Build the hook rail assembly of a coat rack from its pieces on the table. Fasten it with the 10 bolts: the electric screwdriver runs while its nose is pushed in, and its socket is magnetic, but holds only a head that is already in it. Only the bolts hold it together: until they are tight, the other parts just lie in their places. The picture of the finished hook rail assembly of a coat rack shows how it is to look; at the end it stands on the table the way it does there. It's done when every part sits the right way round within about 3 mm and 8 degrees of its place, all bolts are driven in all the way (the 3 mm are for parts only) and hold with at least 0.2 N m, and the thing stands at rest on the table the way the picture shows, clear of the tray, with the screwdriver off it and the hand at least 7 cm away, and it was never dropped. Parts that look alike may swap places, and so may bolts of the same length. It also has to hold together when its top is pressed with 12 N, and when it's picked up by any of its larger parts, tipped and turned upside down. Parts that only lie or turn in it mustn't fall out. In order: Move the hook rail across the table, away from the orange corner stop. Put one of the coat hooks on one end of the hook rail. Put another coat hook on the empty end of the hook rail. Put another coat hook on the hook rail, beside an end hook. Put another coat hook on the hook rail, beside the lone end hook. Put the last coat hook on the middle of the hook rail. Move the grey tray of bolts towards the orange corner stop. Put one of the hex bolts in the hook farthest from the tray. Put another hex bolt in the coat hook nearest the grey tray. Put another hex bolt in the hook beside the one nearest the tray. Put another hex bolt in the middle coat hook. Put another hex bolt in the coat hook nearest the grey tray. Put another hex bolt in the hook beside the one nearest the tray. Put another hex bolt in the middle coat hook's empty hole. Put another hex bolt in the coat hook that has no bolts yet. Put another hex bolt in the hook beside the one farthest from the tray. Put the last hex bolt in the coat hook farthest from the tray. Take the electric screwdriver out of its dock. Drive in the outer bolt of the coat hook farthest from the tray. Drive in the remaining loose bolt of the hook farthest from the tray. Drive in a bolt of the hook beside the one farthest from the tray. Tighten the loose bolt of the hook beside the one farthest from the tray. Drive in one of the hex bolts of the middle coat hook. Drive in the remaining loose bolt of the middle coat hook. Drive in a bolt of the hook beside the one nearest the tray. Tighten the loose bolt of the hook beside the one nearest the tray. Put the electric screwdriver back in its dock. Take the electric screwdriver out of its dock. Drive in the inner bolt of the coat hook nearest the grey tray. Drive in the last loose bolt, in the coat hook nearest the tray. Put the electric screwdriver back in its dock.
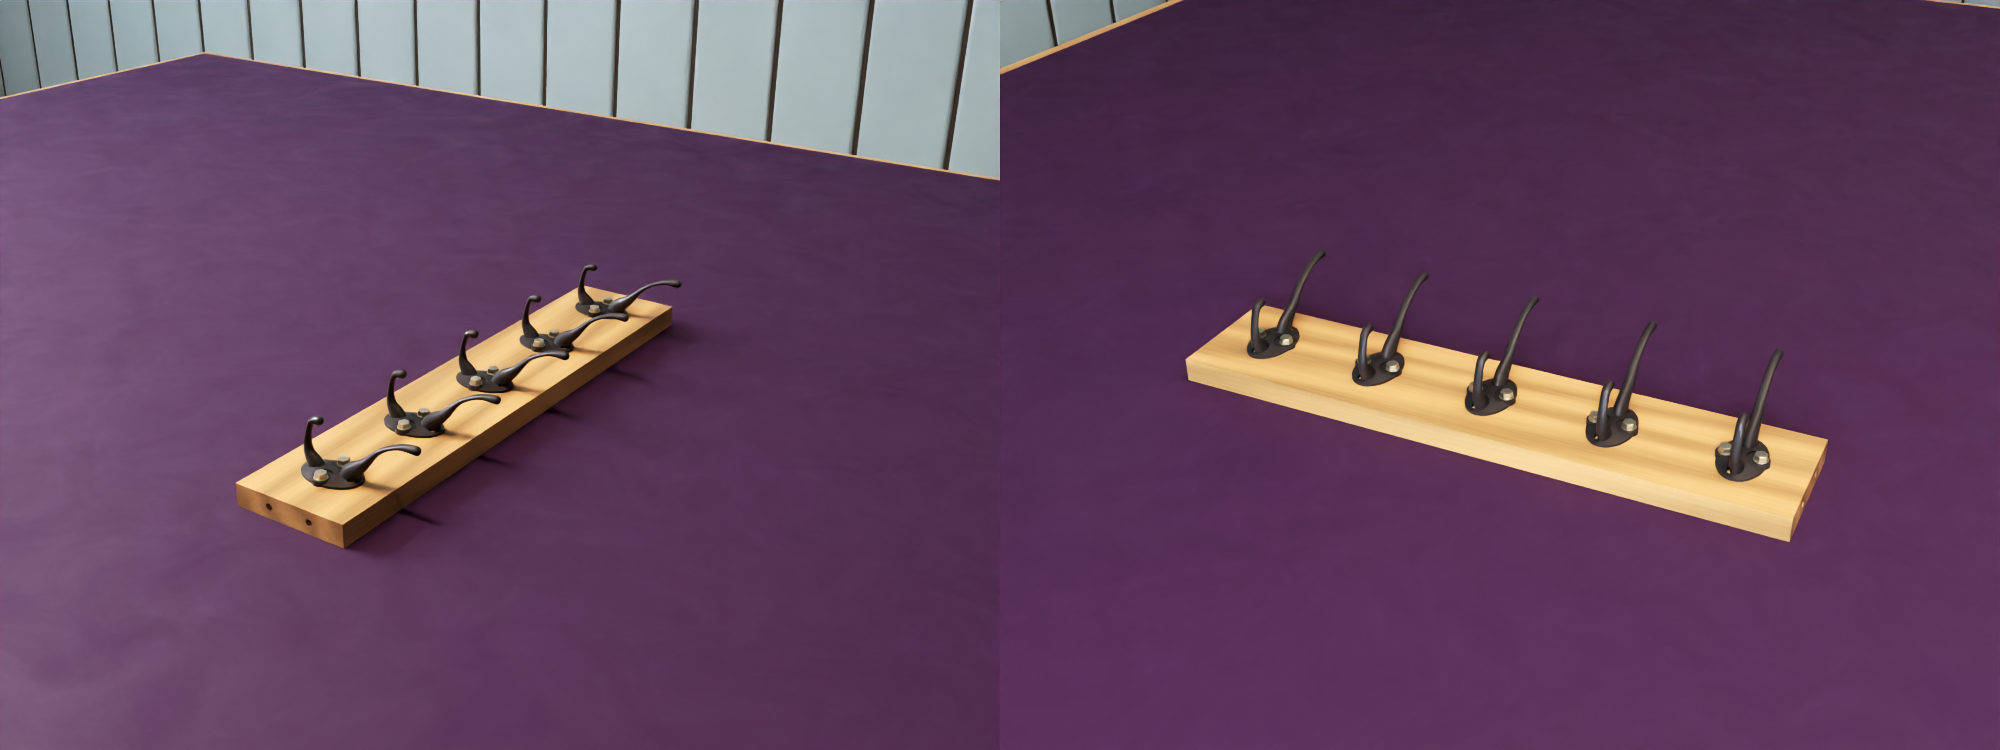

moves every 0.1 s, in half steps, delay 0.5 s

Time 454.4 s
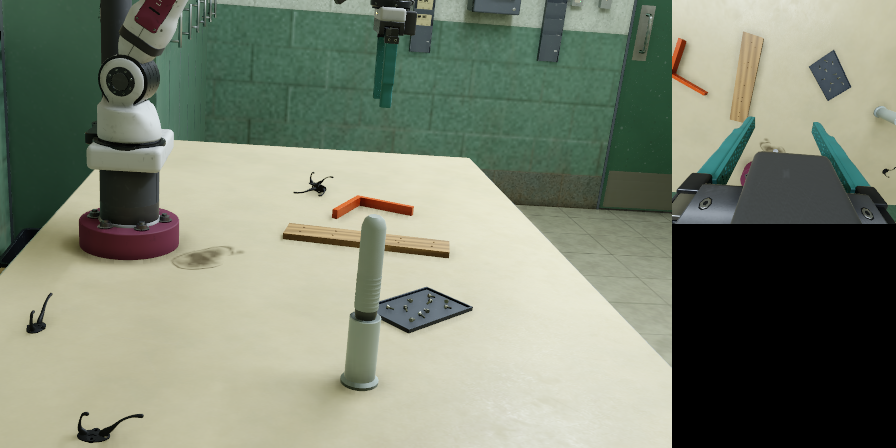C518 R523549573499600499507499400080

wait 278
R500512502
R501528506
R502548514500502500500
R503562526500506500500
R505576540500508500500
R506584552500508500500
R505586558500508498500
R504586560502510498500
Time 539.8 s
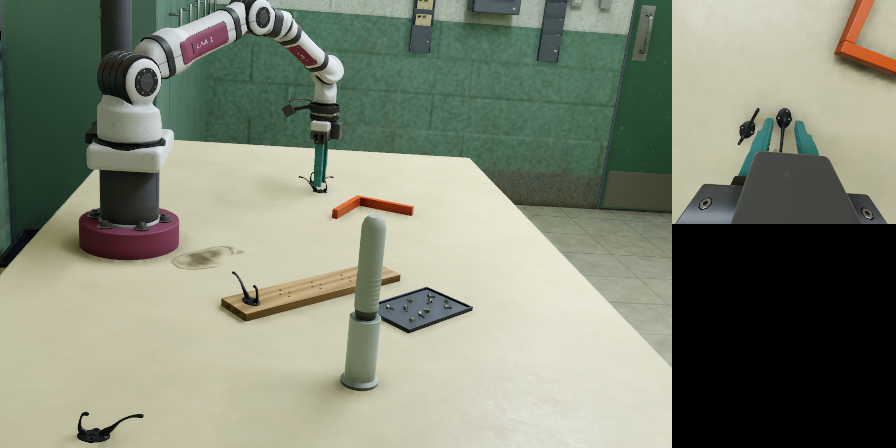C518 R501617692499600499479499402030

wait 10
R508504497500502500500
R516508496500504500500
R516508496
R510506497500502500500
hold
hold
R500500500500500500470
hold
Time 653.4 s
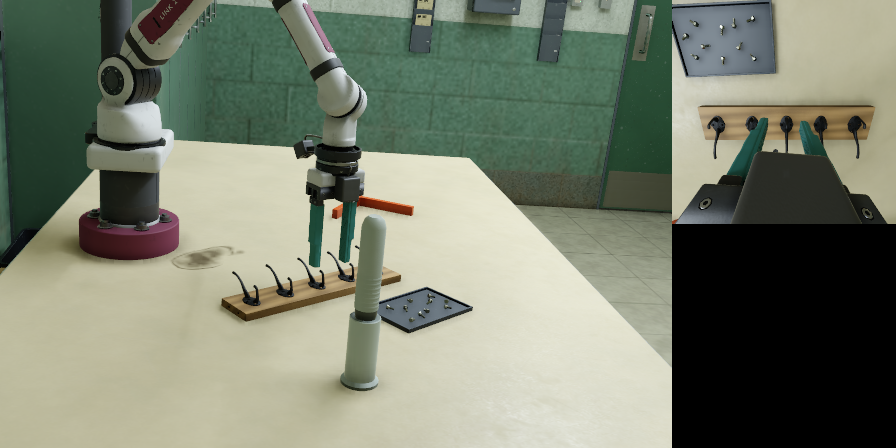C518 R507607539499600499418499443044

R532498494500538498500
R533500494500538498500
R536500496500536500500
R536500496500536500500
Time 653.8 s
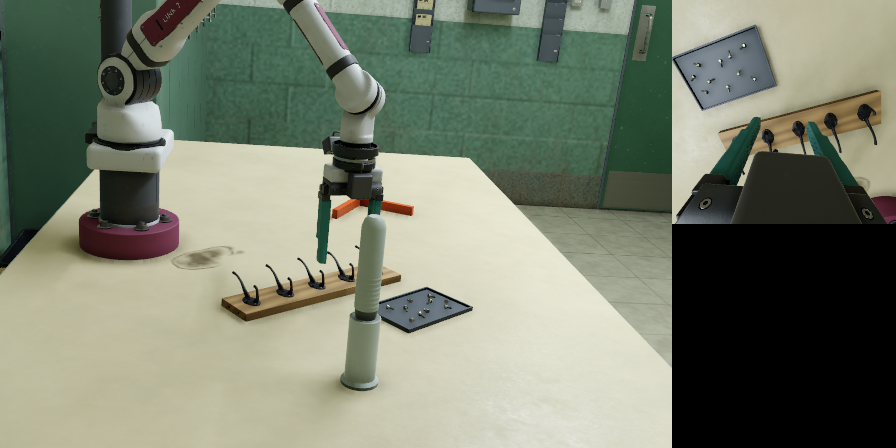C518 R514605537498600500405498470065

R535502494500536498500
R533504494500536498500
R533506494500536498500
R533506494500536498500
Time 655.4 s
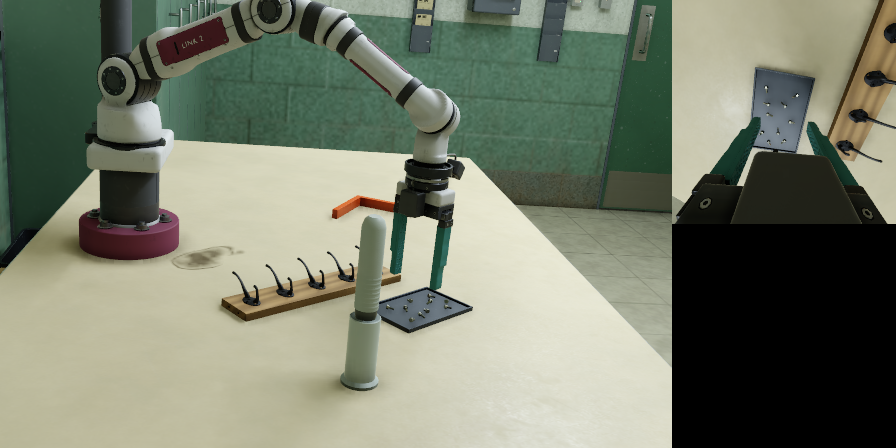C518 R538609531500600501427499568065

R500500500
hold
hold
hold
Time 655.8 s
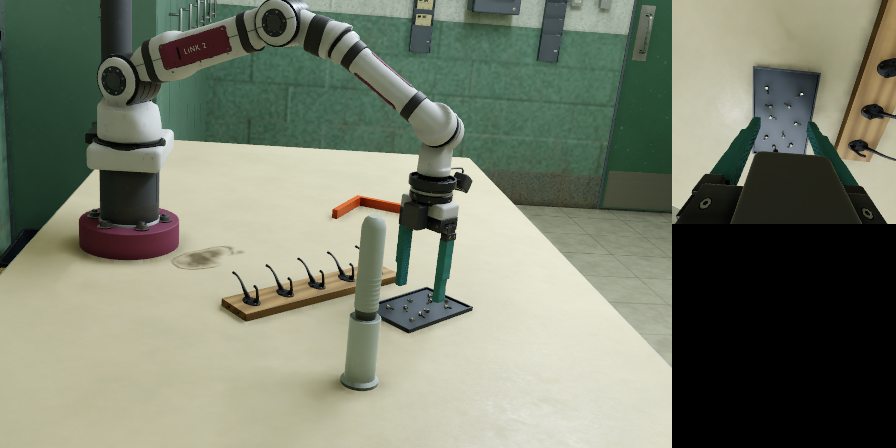C518 R540614531500600501432499574065

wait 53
R500502500
R500512498
R500520496
R500522496
R500520498
R502516500
R502512500
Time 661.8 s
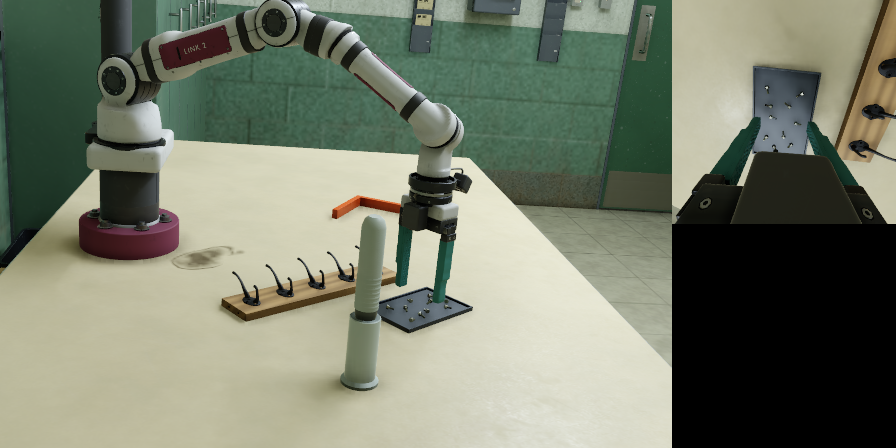C518 R540614531500600501432499573065

R502508502
hold
R500502500
hold
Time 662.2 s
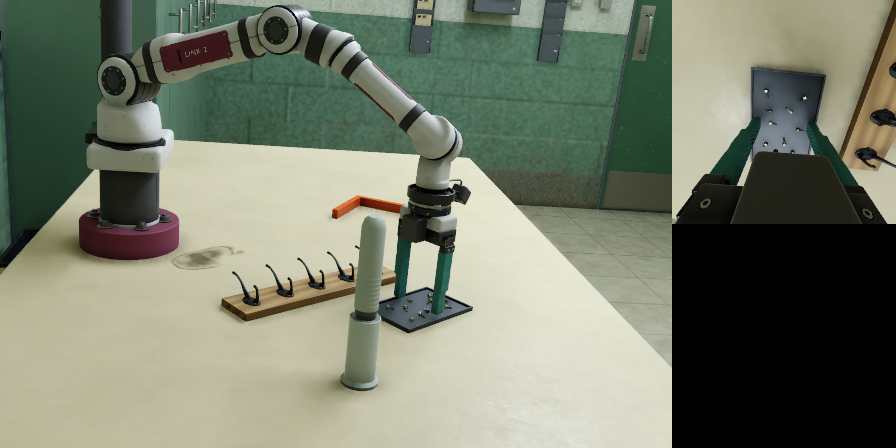C518 R540618530500600501432499573065

hold
hold
hold
hold
hold
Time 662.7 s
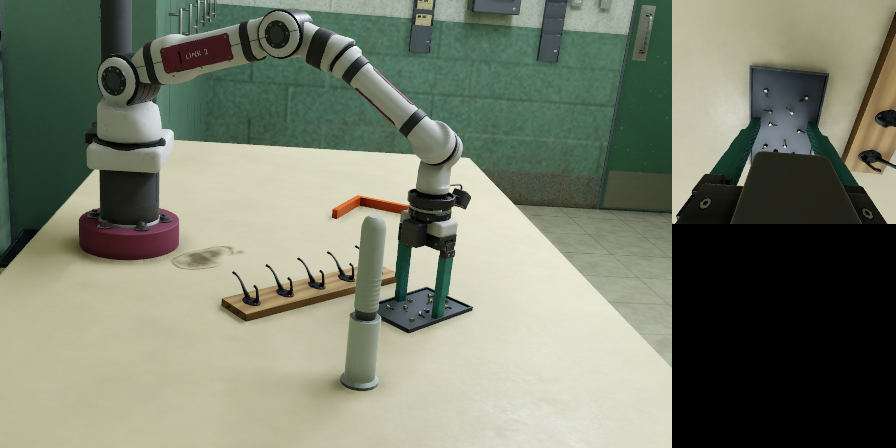C518 R540620530500600501432499574065

R500500500500500500514
hold
hold
hold
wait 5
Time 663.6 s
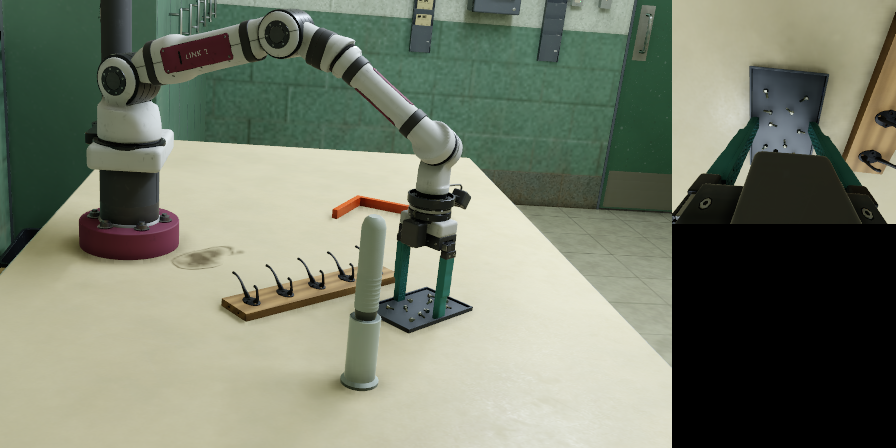C518 R540620530500600501432499574069

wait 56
R500496500
R500488500
R500476502
R502464504
R504458514500498500500
R505456524500496500500
R504456536500492500500
R503456544500490500500
R501456554500488500500
R498458563500486500500
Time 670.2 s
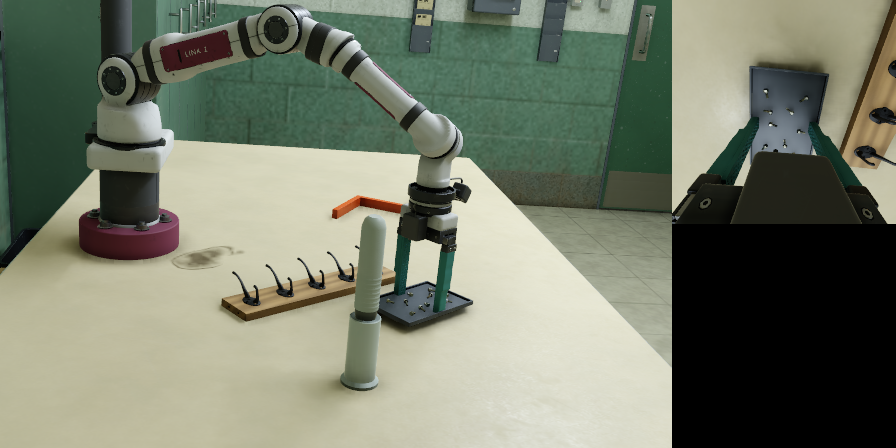C518 R540617531500600501432499574069

R497464569500484500500
R497470571500484500500
R493478573500484500500
R491482576502484500500
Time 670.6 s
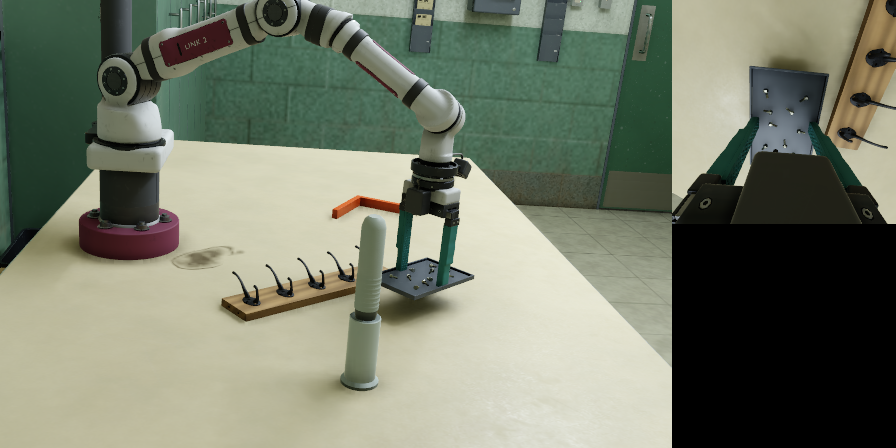C518 R541609538500600501429499570069

R488486578502484502500
R486488578500484502500
R483492577500484500500
R483494577502486500500
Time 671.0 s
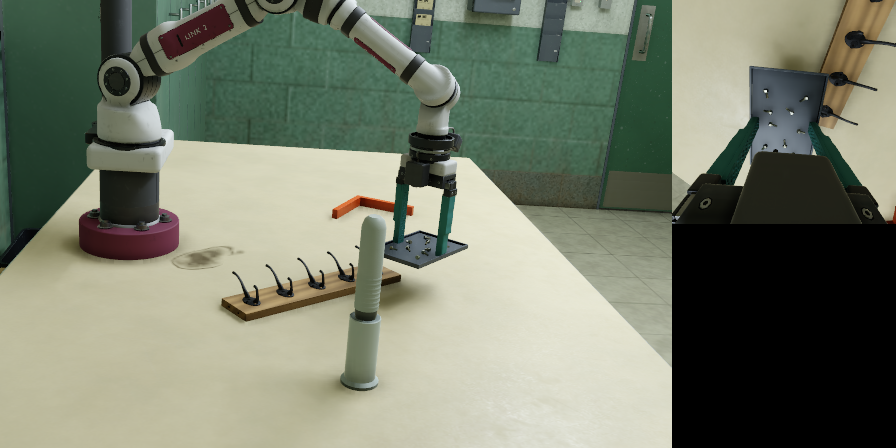C518 R541603550500600501422500563069

R479496573502486502500
R473496572502484502500
R471500572500484500500
R471506572500484500500
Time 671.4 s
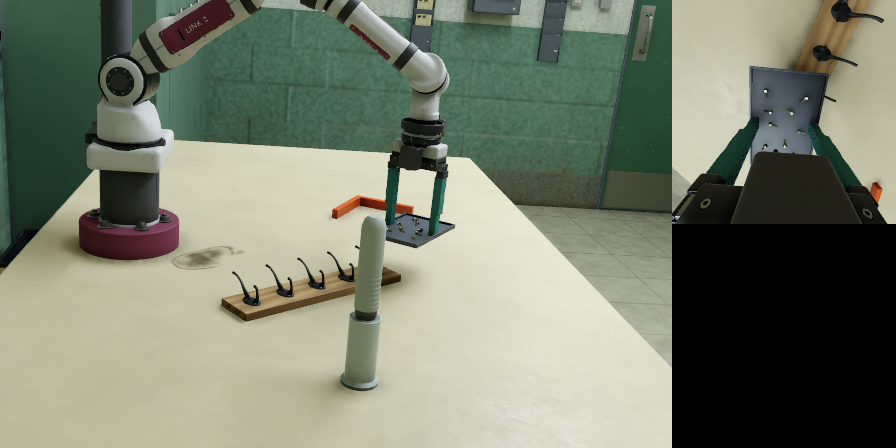C518 R539600568500600500414500552069

R468512568502484502500
R468516565502484502500
R469522558500484500500
R468528550500484500500
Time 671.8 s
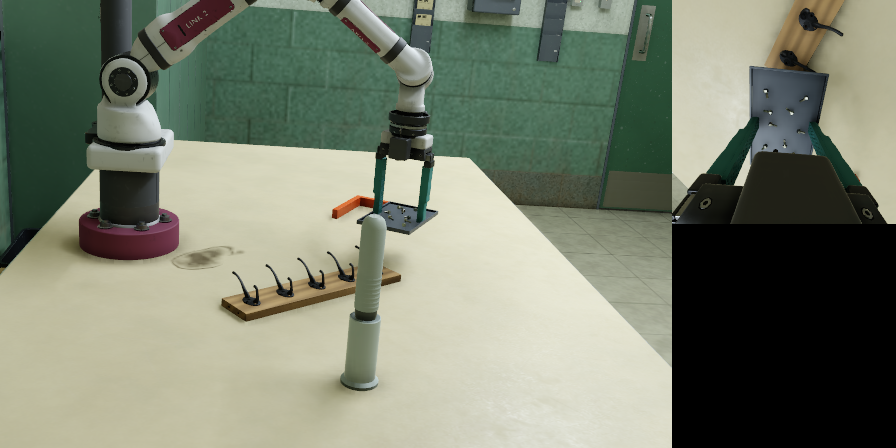C518 R534600584500600501409499542069

R471532542500488502500
R476534533502490502500
R483534526
R486532520500496500500
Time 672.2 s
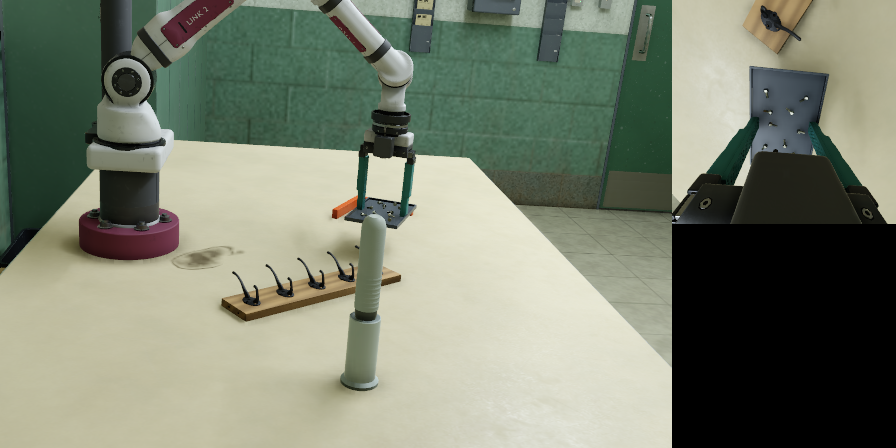C518 R528604598500600501405499530069

R491526511
R496522502
R500514500
R500508500
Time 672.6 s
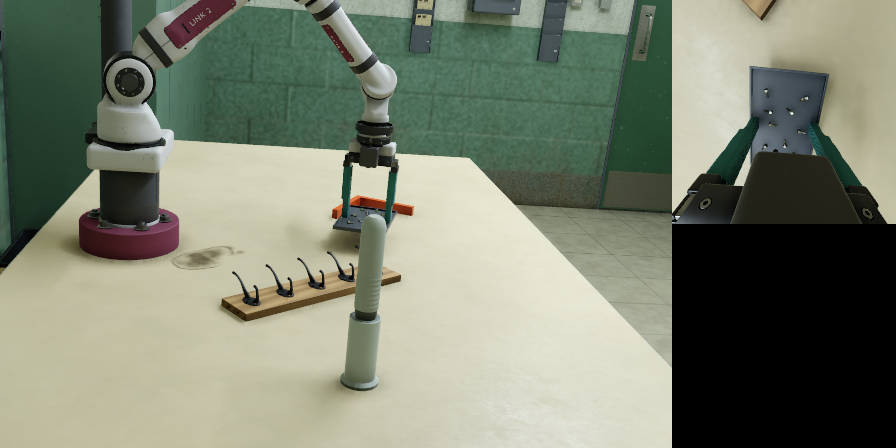C518 R523611608500600501402499521069

R500504500
R500502498
hold
hold
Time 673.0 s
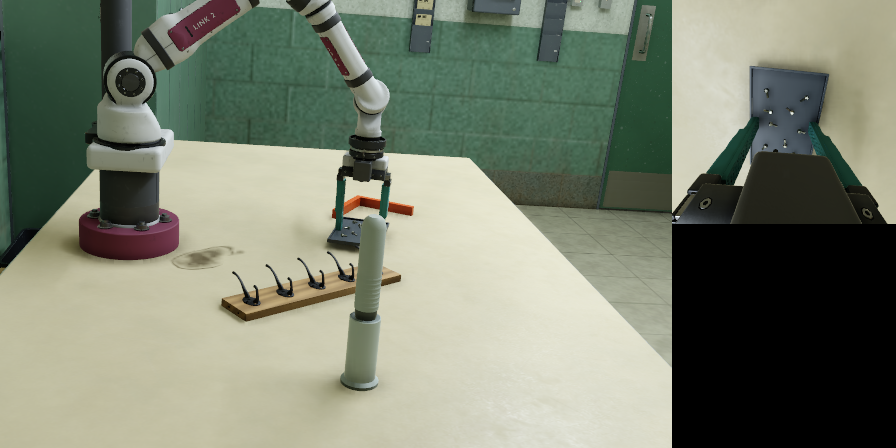C518 R521618611500600501402500519069

hold
hold
hold
hold
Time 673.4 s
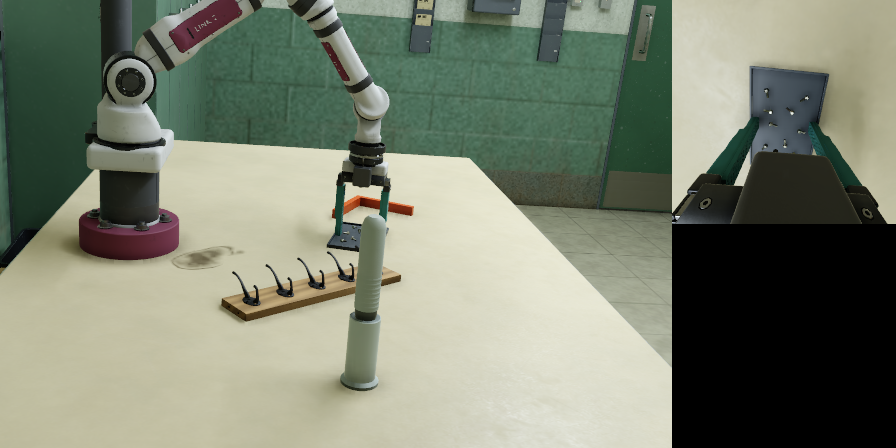C518 R521620611499600501402499519069

R500498498500498500500
hold
hold
hold
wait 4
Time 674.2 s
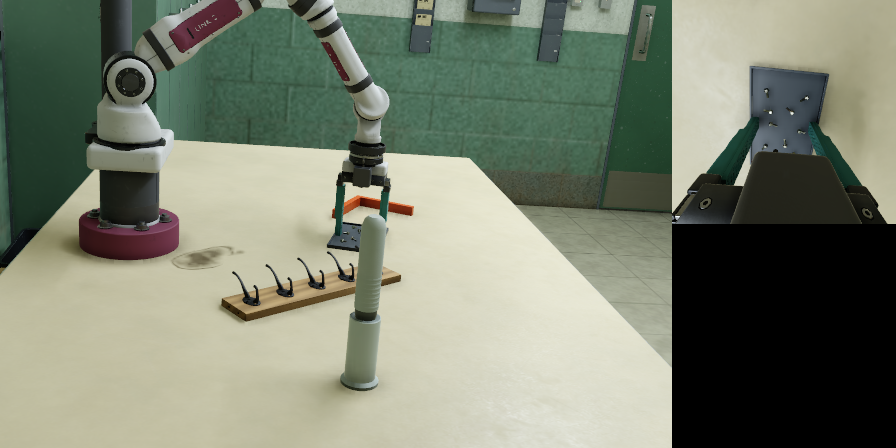C518 R521620610499600501402499519069

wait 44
R500500500500500500495
hold
hold
hold
R502492500
R502478502
R502472504508506499500
R503478506518514496500
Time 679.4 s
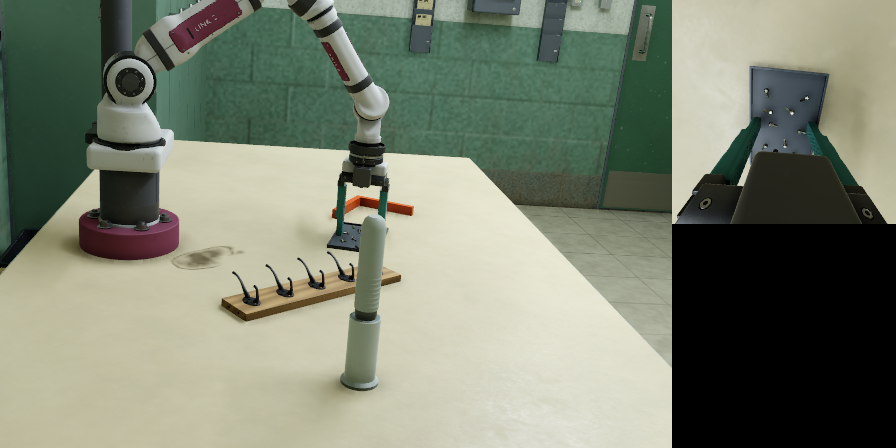C518 R521620610499600501402499519064

R507484509525518493460
R509488511529520492460
R511492511531520492460
R514494512529520490460
R514494512529522488470
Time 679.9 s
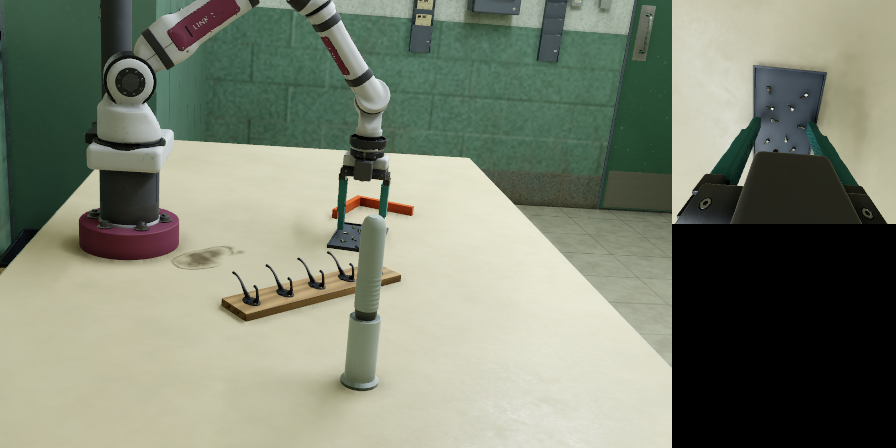C518 R521617611500600503402499520064

R512494513529522486500
R513496510527520487500
R514498512525518487500
R512500513524518485500
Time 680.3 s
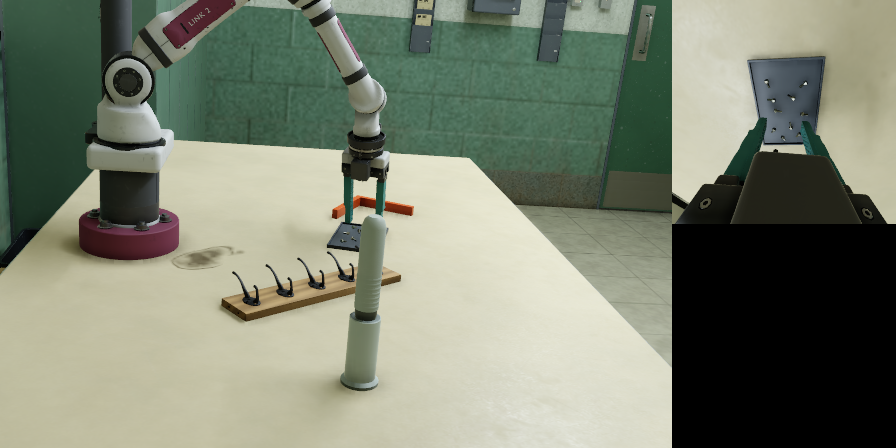C518 R522615613507597523406499533041

R510500513524520485500
R512502513524520483500
R512504513526520481500
R511508507520518481500
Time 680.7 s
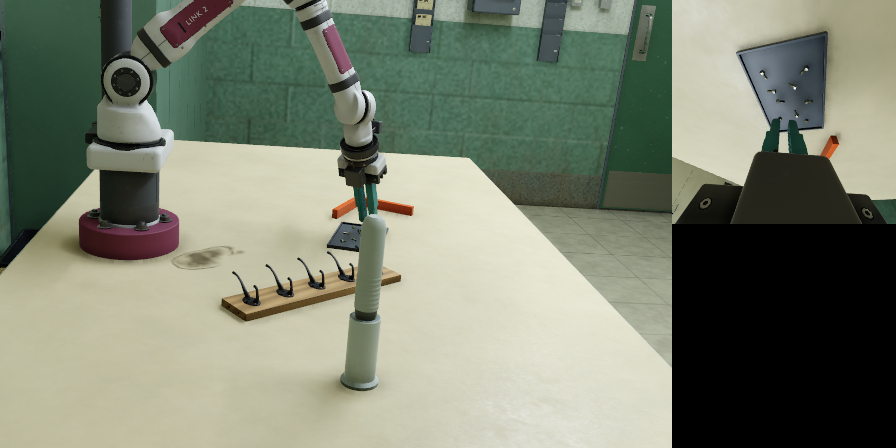C518 R524614615520590539412499547011

R508514501511512489500
R504514501
R502508502
hold
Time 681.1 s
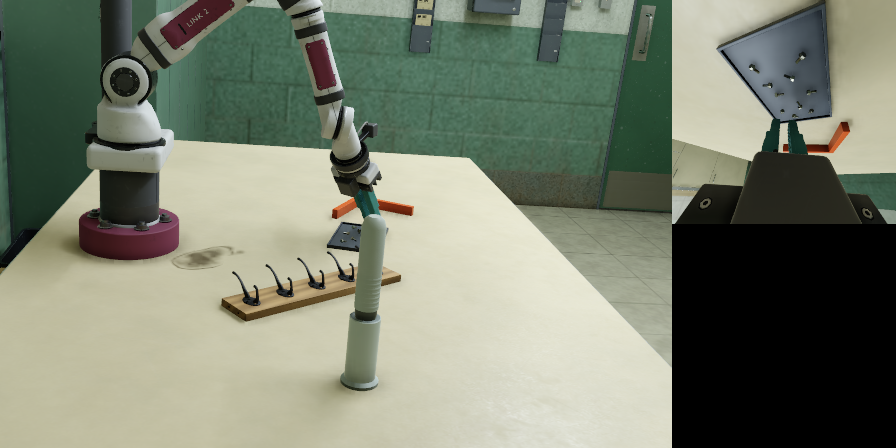C518 R526615618535579551419499559011

hold
hold
hold
hold
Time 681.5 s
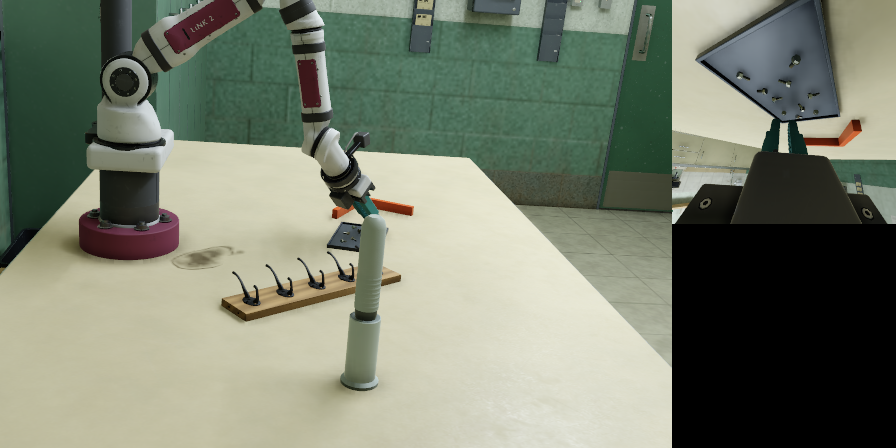C518 R528617619546570554424500565011

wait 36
R502506498
R502510498
R502512500
R500510500
R500508500
R500506498
hold
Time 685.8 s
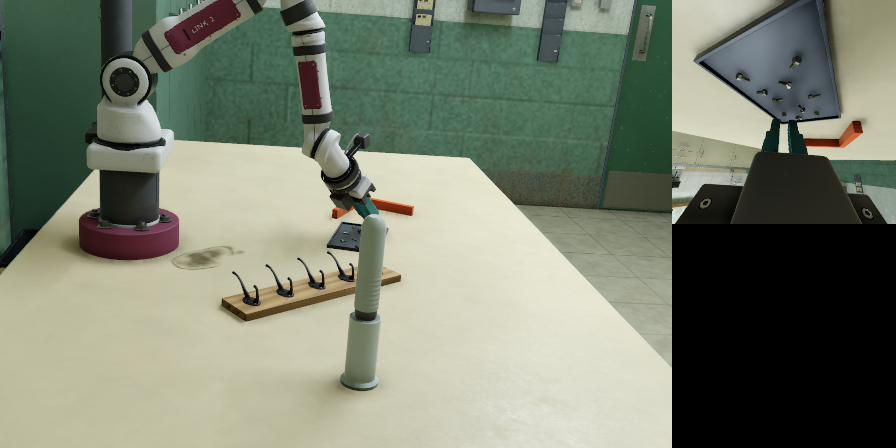C518 R528618619546570554424500565011

hold
hold
R498502500500500500489
hold
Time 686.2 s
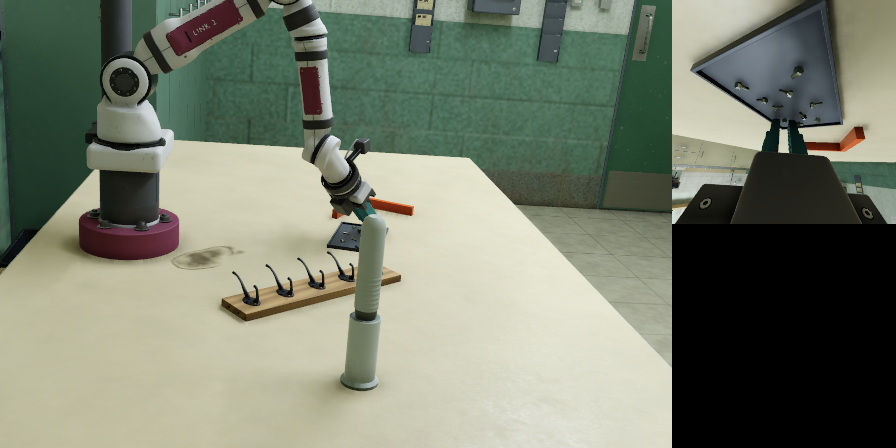C518 R528620619546570554424500565011

hold
R500502500
hold
hold
hold
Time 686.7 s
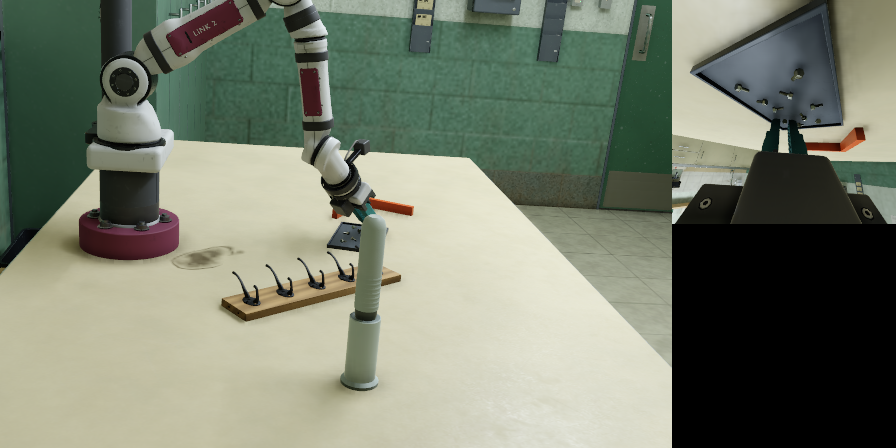C518 R528620619547570554424499565010

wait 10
R500500500
R500488496
R499472492498500502500
R500462472495502507500
R504462449491502511500
R504468433486500516500
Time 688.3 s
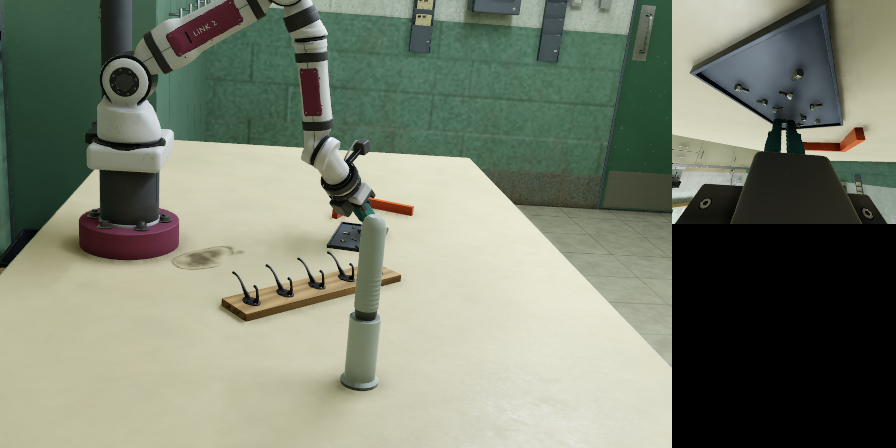C518 R528620619547570554424499565006

R500472423482500520500
R496478420480502521500
R492482420480504521500
R488484417479504523500
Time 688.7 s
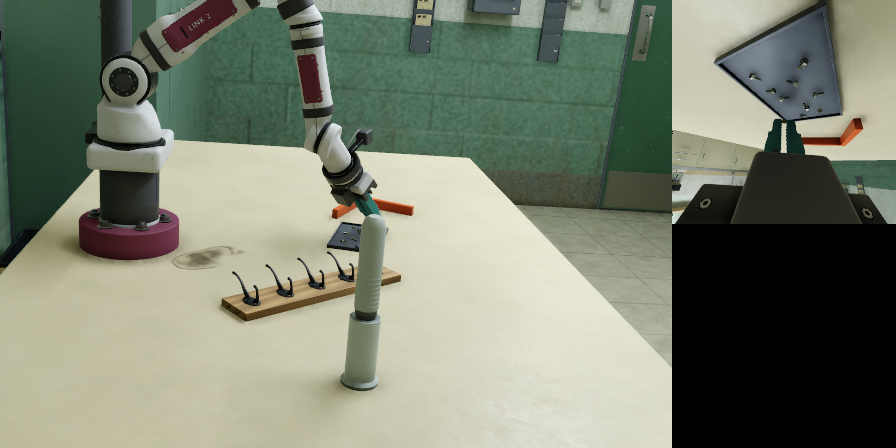C518 R528614615545573552425499566006

R485486409477502523500
R477488400475502525500
R470490393473504528500
R464492388471504528500
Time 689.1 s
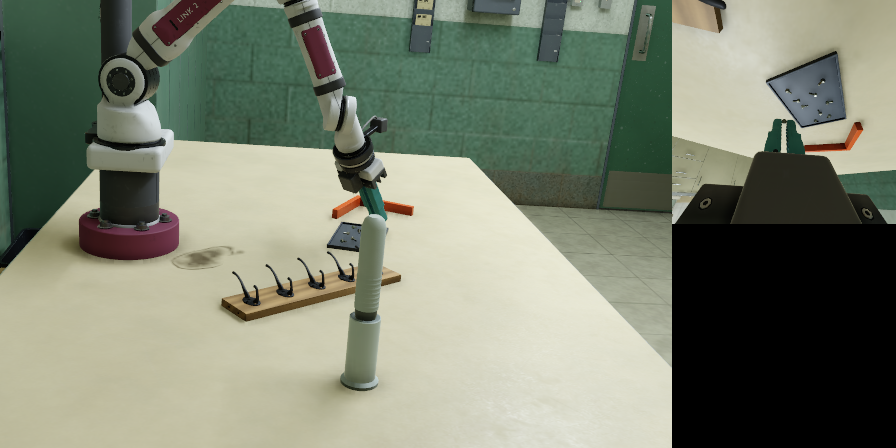C518 R527609599535583543426496567006

R458496388471504530500
R448498392470504530500
R441498397470504530500
R433500402469504528500
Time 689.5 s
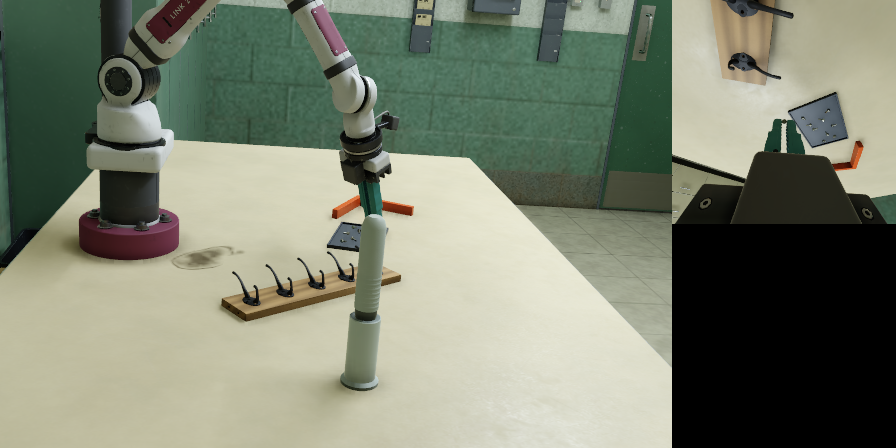C518 R523605580520594529428495569006

R430504406469504528500
R427506412470504530500
R422510421470502530500
R421516431469502528500
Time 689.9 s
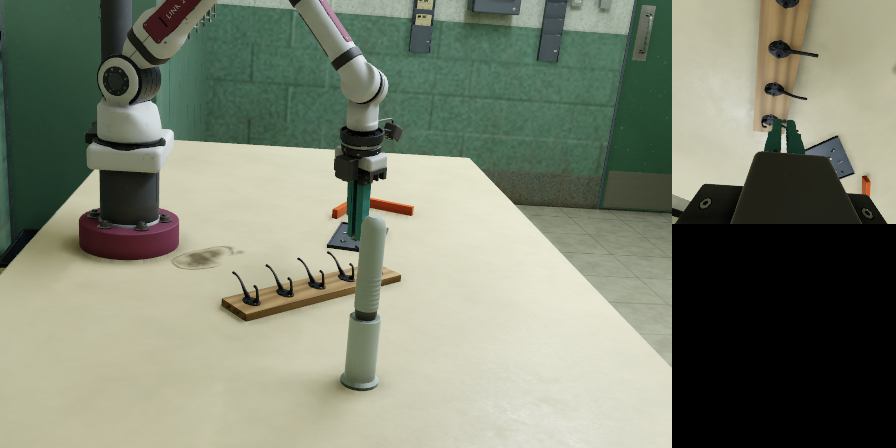C518 R514603557502600510431494572006

R422520443471502526500
R432524454477502523500
R445526461482502516500
R460528473489502509500
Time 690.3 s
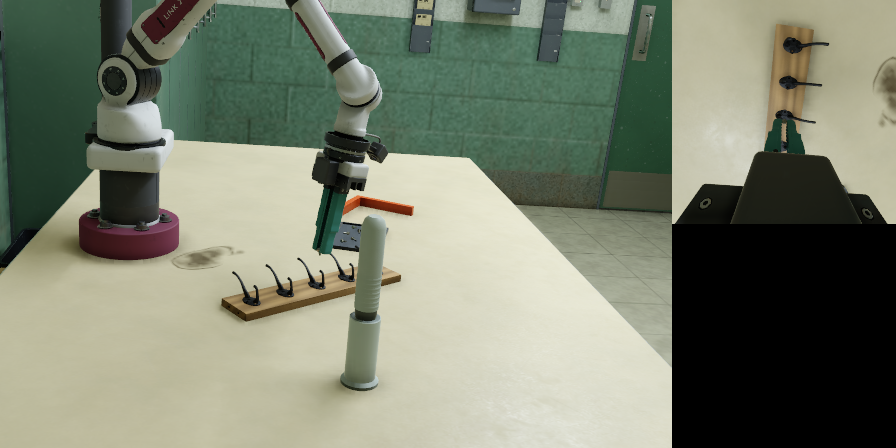C518 R500604538483598490434496575006

R476530485495500505500
R487526492
R493518495
R496510499
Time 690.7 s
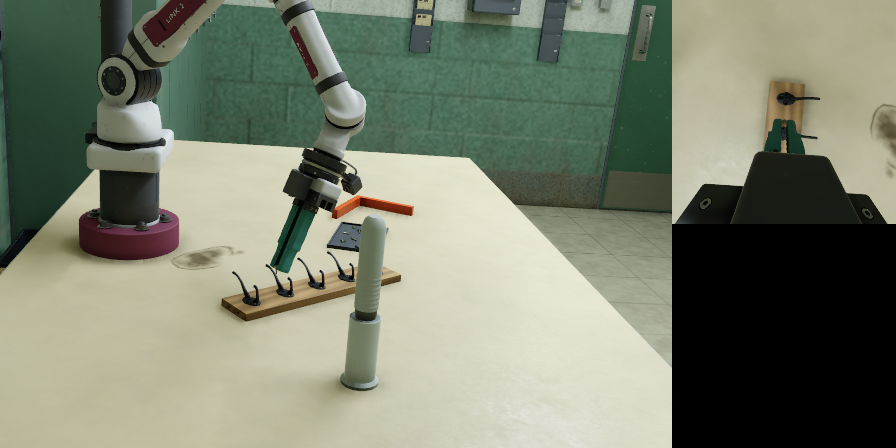C518 R485608527467591474436499576006

hold
hold
hold
hold
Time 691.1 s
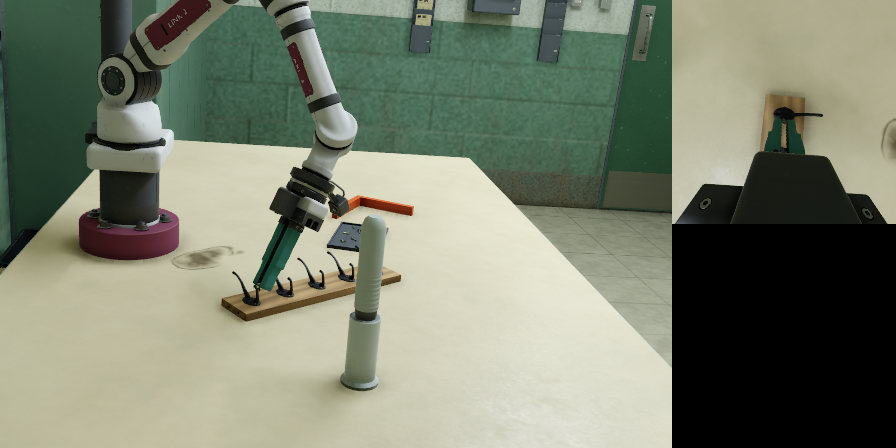C518 R481613524464588471436499577006

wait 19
R500502498
R500504496
R500506496
R500506498
R498504500
R498504500
R498504498
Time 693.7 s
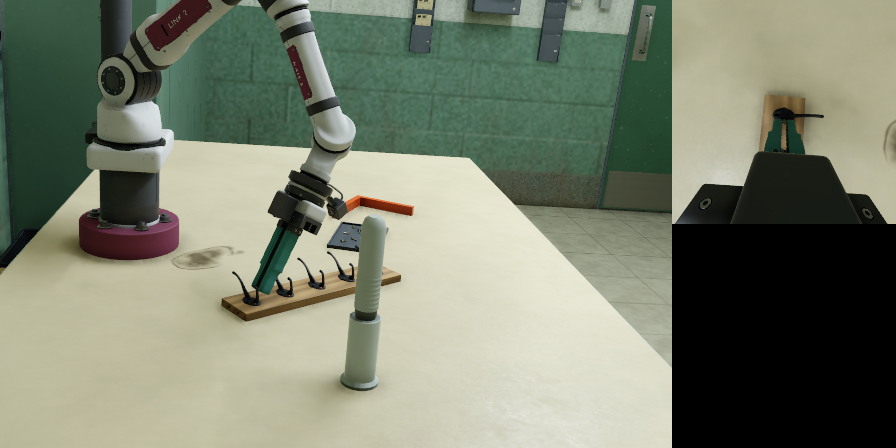C518 R480614524464589471436499577006

hold
hold
R498502500
R498502498
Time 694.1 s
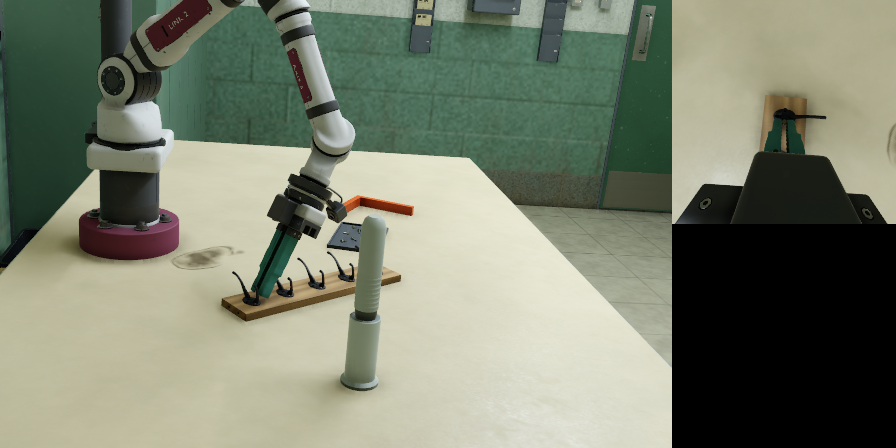C518 R480615523464589471436499577006

hold
R500502498
R500504500
hold
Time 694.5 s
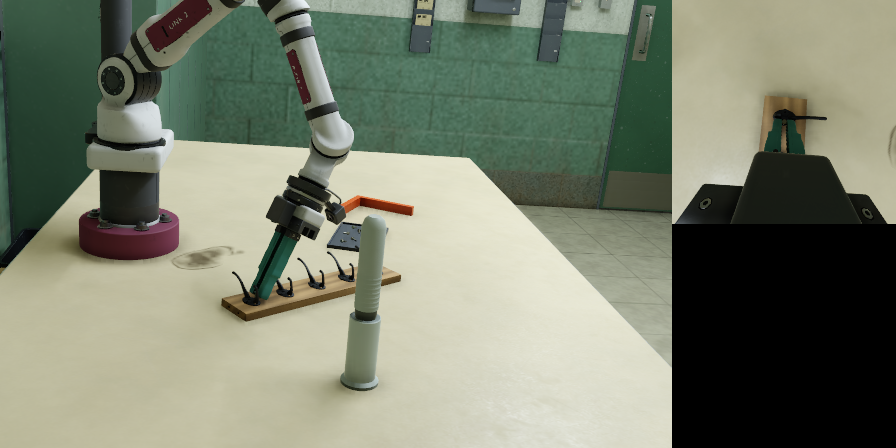C518 R480616523464589471436500577006

hold
hold
hold
hold
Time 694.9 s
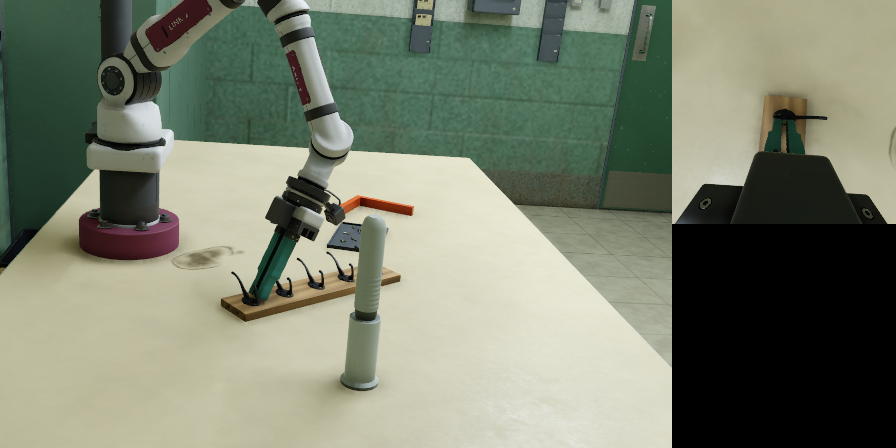C518 R479616523464589471436499577006

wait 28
R500502500500500500515
R500502500500500500505
hold
hold
hold
hold
R500500500
R504490501
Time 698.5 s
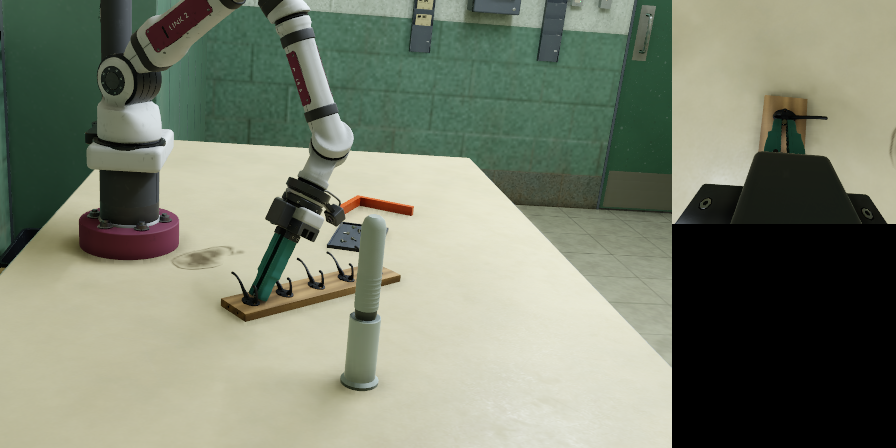C518 R480617523464588470436500577012

R509476507
R518462514502498500500
R529454521508496497500
R540458529515492494500
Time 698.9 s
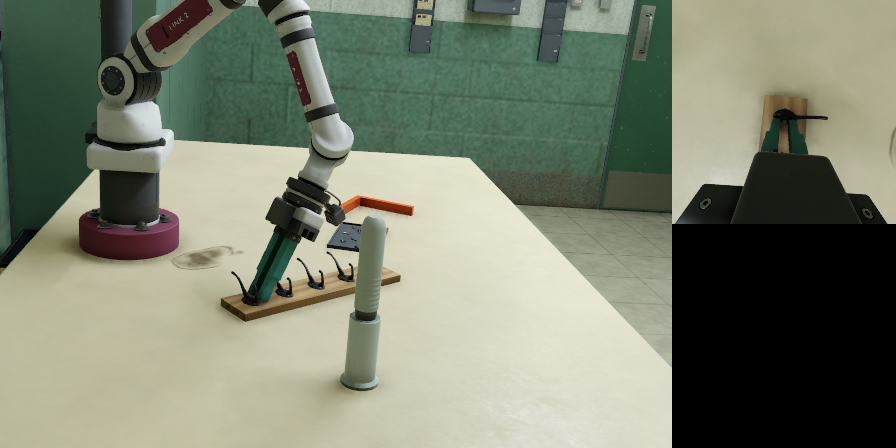C518 R479617523464589471436499577011

R549468536523486491500
R554478542527482489500
R552484544529482486500
R552490548531482486500
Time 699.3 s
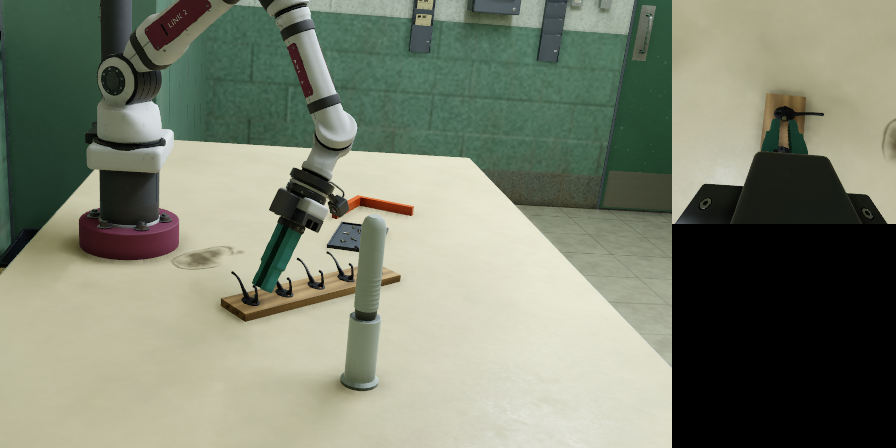C518 R481612525464589471435499576011

R549494550531482486500
R547496555531482486500
R547496557531482486500
R546496559531482486500
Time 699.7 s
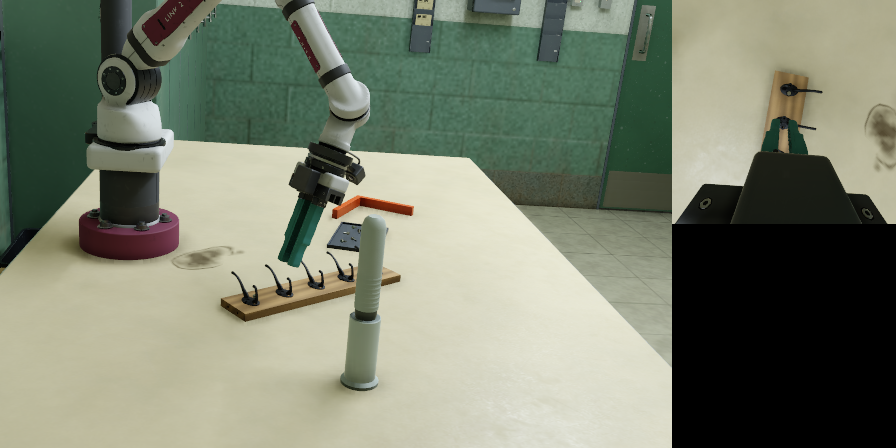C518 R491605532472594481428493569011

R544498561531482486500
R540500565532482486500
R539500568532482486500
R535502568531482486500
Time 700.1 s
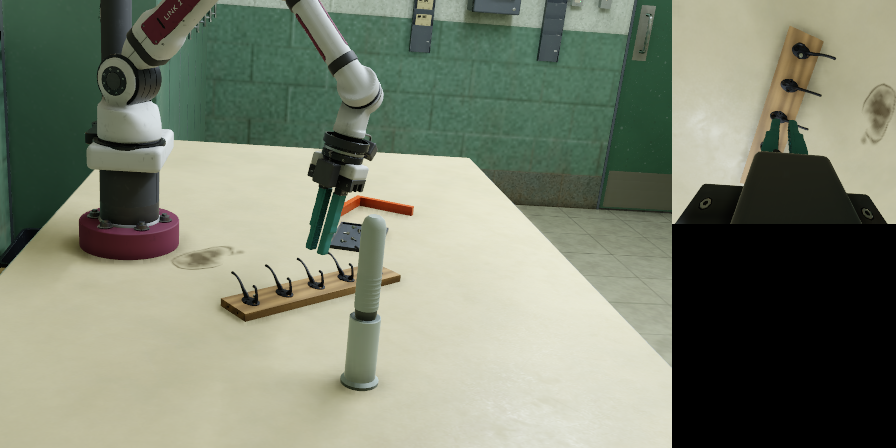C518 R501603542483598498419487557011

R533504570531482486500
R531508571531482486500
R527510571531482486500
R523510570531482486500
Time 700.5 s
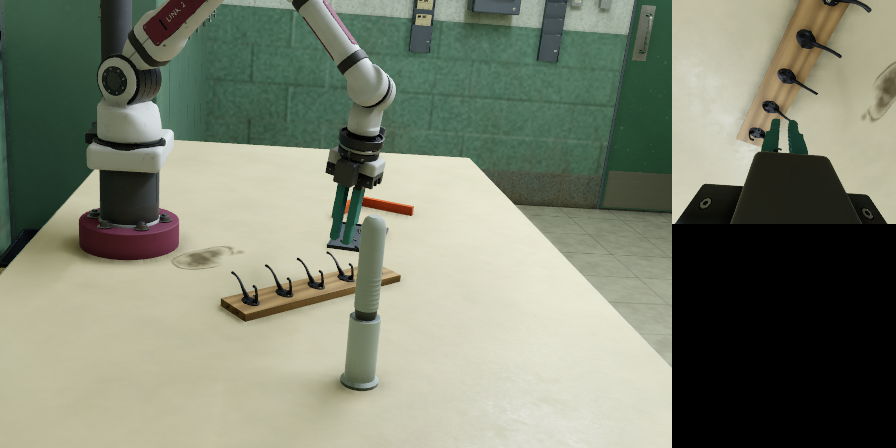C518 R511603554491598517411484543011

R521512570531482486500
R519516570532482486500
R517518568532482486500
R512522565529484486500
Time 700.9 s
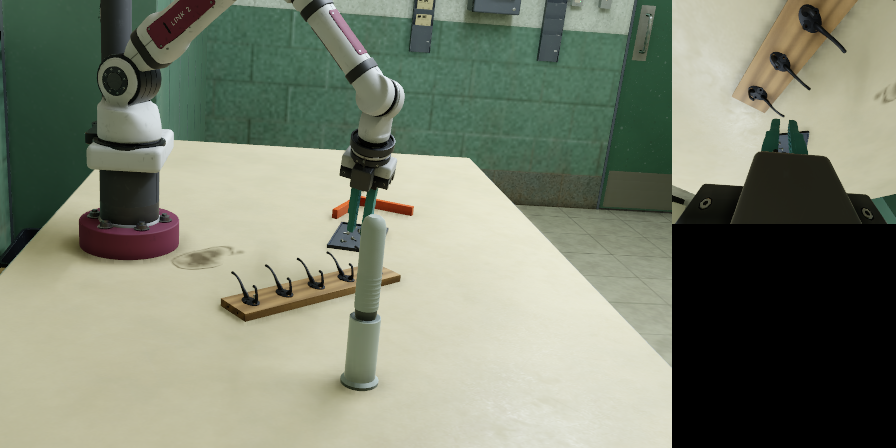C518 R517604567495594534405485529011

R508524562527486487500
R504530550521488489500
R504532536513492494500
R502530520508496497500
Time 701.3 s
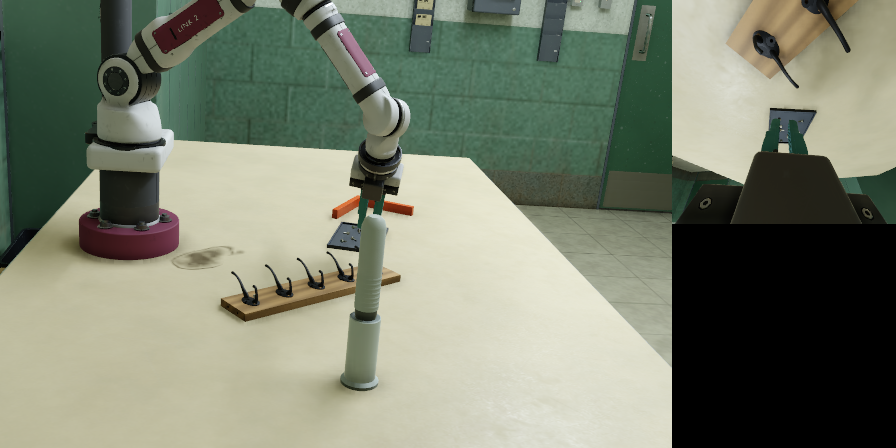C518 R523607584498584555401490511011

R497524508
R498514500
hold
R500502500
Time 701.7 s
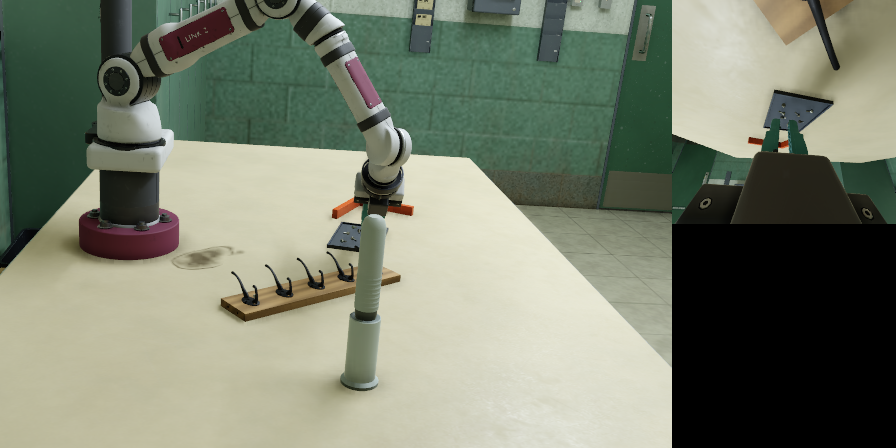C518 R525613596497572569400498498011

hold
hold
hold
hold
